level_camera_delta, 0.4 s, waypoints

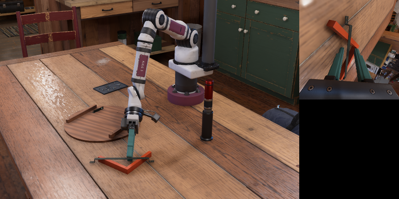R -80 721 1123, -8 61 -79, 1 -79 -62, 27. Camera 1509, -1 41 91, 100 2 0

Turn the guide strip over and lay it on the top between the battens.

R502500500527502503501
